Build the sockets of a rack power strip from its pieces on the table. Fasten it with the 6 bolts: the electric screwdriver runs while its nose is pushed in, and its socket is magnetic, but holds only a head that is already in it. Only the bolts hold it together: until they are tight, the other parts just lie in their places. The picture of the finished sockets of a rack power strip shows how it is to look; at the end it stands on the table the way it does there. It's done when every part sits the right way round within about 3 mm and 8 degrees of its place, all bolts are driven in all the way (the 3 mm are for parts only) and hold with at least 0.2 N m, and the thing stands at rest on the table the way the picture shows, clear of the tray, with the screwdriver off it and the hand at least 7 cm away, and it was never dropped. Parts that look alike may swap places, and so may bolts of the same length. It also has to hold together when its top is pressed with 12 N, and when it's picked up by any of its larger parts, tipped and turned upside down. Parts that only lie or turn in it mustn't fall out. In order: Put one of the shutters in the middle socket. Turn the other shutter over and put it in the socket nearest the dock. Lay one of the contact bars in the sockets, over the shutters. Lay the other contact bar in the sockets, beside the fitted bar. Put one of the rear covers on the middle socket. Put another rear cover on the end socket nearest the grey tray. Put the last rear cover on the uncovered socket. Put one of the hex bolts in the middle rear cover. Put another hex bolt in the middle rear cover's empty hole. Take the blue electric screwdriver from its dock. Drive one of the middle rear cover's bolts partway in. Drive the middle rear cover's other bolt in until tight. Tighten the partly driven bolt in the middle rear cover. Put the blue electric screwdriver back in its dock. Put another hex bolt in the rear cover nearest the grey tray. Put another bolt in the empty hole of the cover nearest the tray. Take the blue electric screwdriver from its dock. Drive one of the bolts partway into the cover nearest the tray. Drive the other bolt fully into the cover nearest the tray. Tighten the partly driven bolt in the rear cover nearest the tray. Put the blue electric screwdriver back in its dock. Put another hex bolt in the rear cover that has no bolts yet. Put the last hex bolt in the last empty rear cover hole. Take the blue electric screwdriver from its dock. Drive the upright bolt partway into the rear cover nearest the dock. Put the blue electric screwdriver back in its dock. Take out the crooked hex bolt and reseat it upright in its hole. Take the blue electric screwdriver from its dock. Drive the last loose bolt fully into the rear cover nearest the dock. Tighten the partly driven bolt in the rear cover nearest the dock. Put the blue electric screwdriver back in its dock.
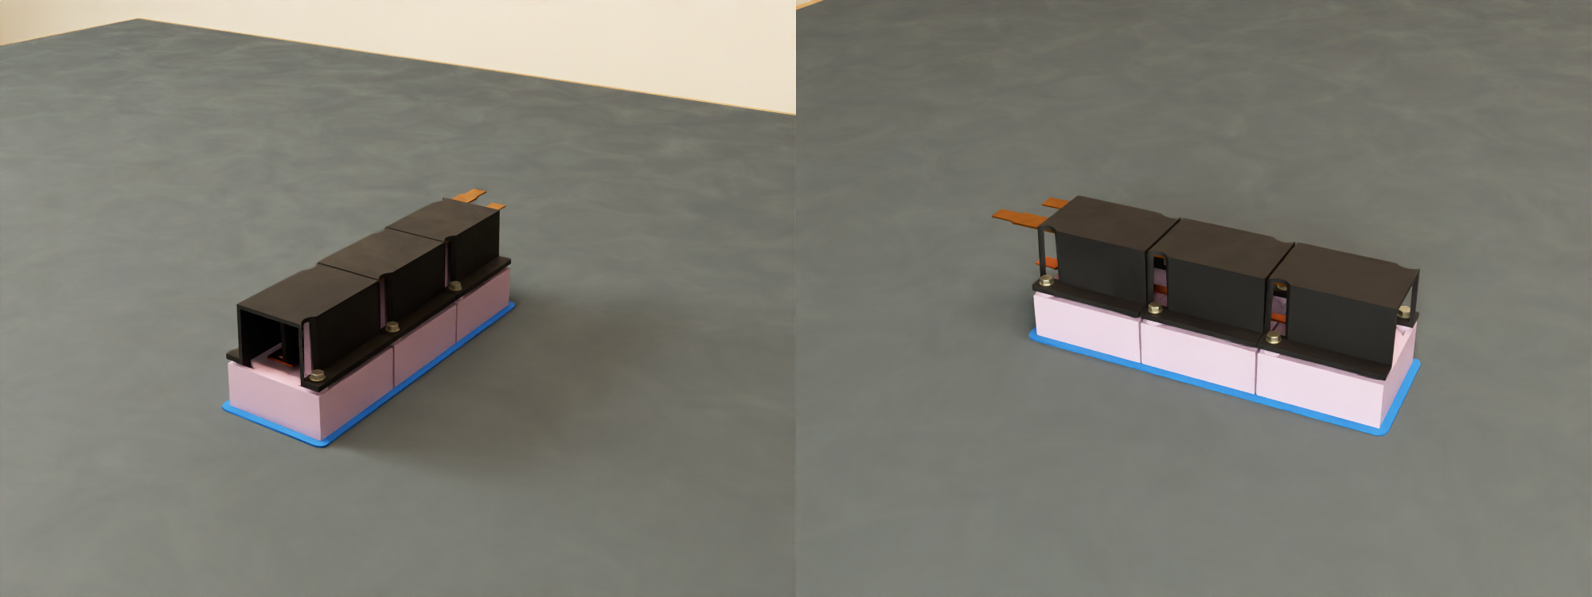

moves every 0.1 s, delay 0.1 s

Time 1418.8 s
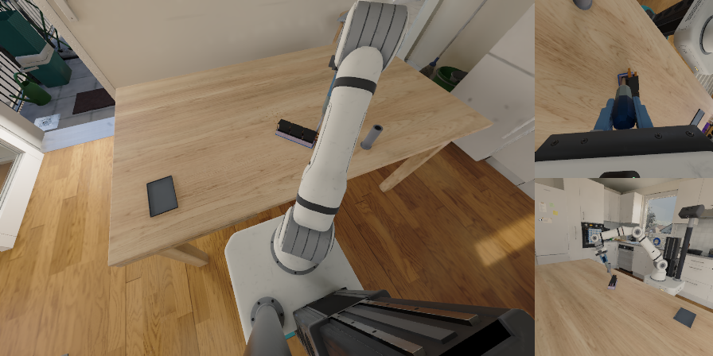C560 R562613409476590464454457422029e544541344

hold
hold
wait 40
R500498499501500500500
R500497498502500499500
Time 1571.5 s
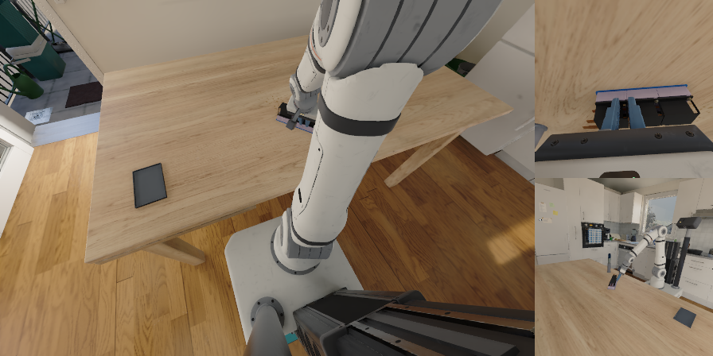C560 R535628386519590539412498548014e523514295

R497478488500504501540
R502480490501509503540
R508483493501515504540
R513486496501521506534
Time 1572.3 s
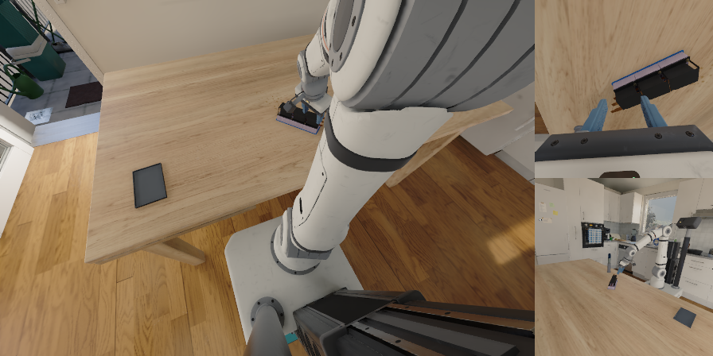C560 R540614381524591533440487579058e523513284

R518490501503527506500
R518490501503526506500
R518490501503526506500
R518491501502527506500
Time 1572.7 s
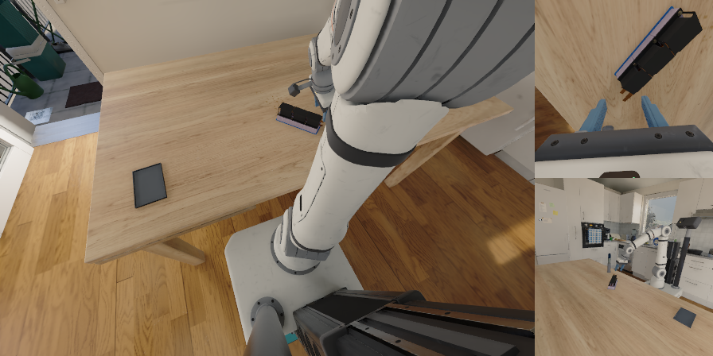C560 R547610382527592527476479595058e523513286

R518491501502527506500
R518490501503527505500
R518489500503527505500
R518489500503527505500
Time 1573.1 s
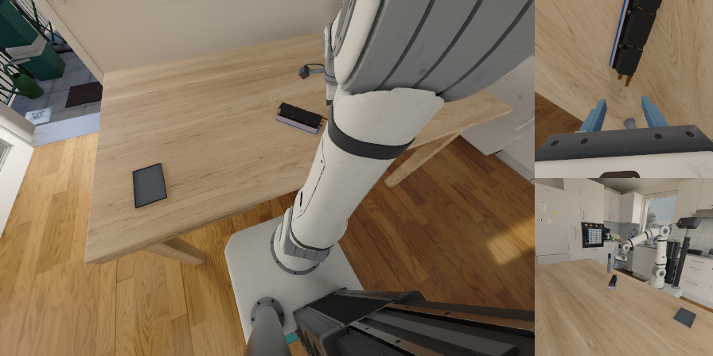C560 R555606382528594520517475595058e524513288

R518490501503527505500
R517490501503527505500
R518489501502527505500
R518489501502527505500
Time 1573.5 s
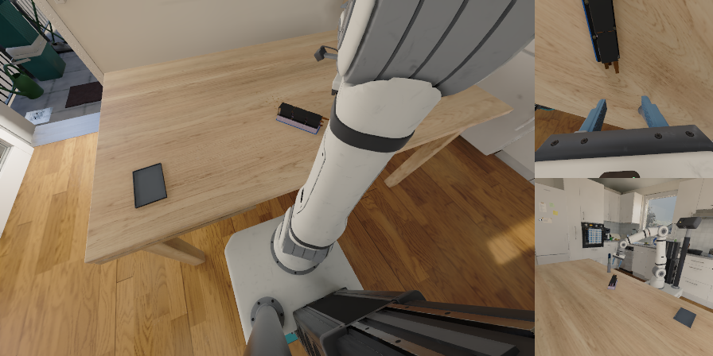C560 R562601383527595513555474580058e526513291

R518490501503527504500
R518490502503527504500
R517490501503527504500
R517490501502527504500
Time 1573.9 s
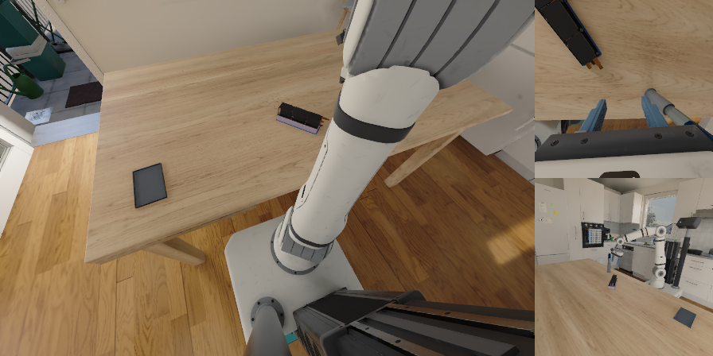C560 R570597384524597507583476551058e528514294

R517490501502527504500
R519490501502527504500
R519490500503527503500
R518489500503527503500
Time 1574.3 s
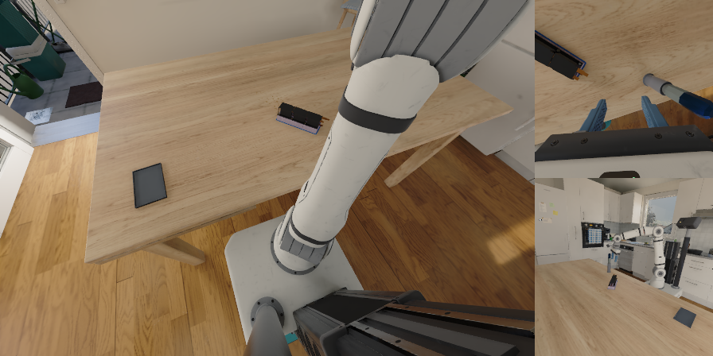C560 R578592385519598501597481513058e531515298

R517489501502527503500
R518490502502527503500
R518489502502527503500
R518489501502527504500
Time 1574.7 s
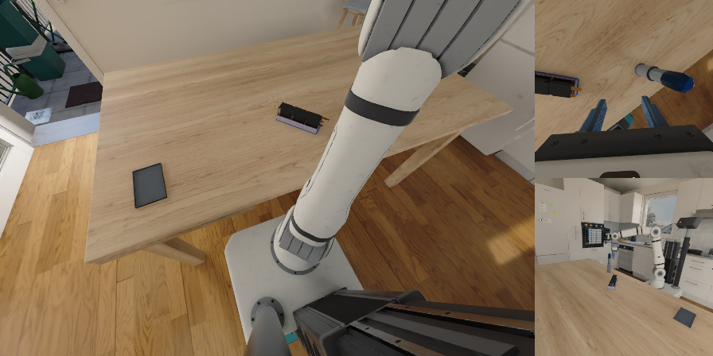C560 R586588385515599498595485473058e535516302

R519489501502527503500
R519489501501527503500
R518489501501527503500
R519490502501528503500
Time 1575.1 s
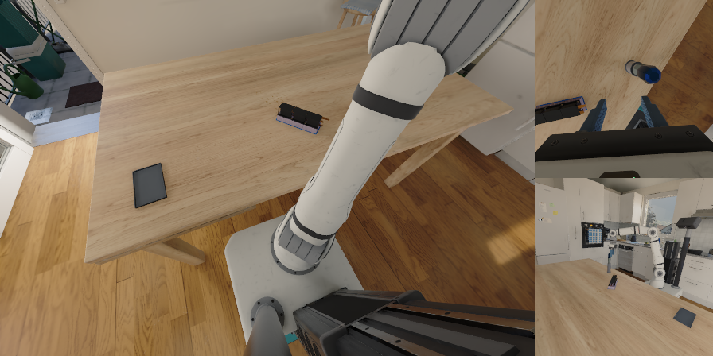C560 R595583385508600496577491437058e540518306

R519489501502528503500
R519489502502527503500
R519489502501526502500
R518491502500524502500
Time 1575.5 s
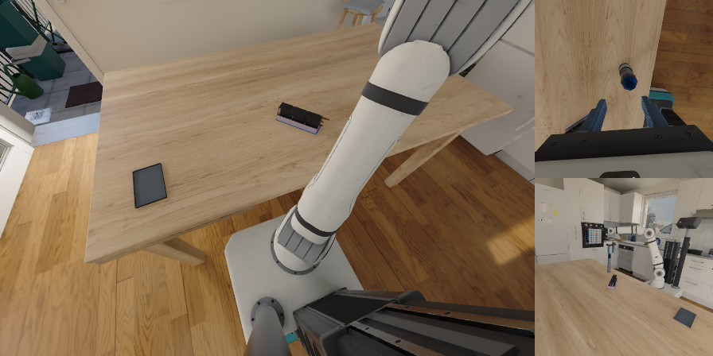C560 R603578386502600497546496411058e545521310

R515492502501521502500
R510494501501515502500
R506496501500509501500
R503498500500504500500
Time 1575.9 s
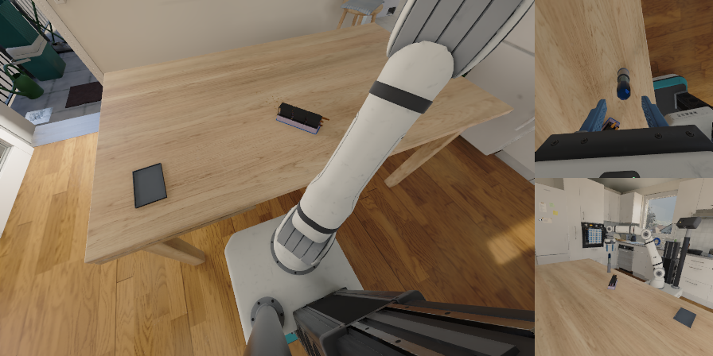C560 R610575386498600498517498402058e550523314

hold
hold
hold
hold
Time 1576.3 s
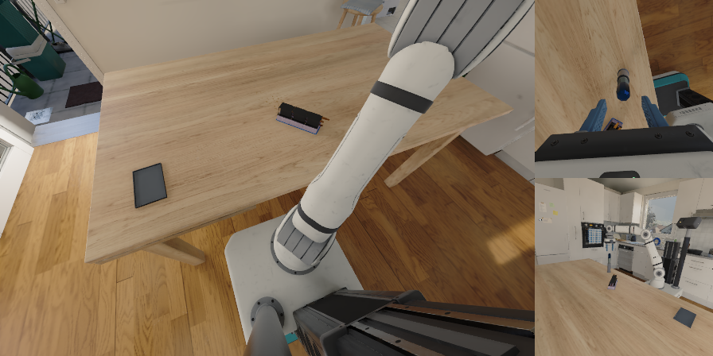C560 R610574386498600498514498401058e551523314

R500500500
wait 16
R500502500
R500505500
R500510500
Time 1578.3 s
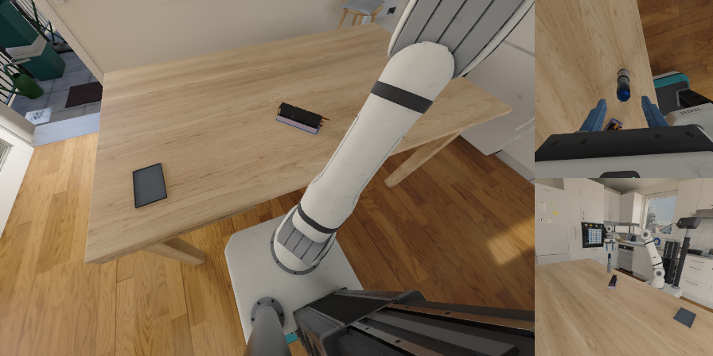C560 R610575386498600498514498401058e551523314

R500515500
R499517500
R499518500501500500500
R499517500
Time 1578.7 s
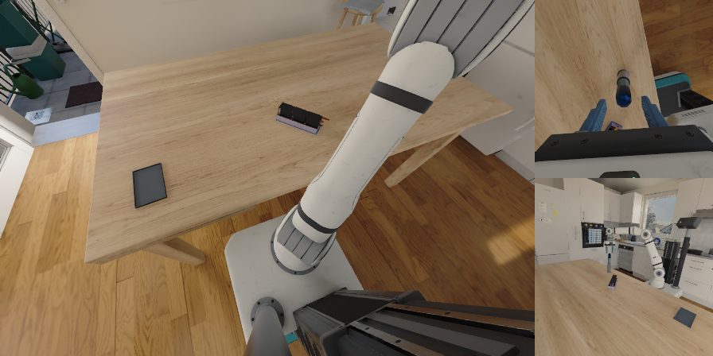C560 R610581386498600498514498401058e551523314

R500517500
R500515500
R500514500
R500512499
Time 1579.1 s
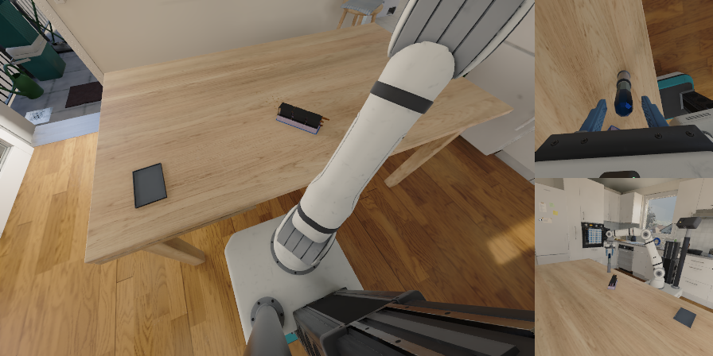C560 R610588386498600498514499401058e550523313

R500512499
R500511499
R500511500
R500508500
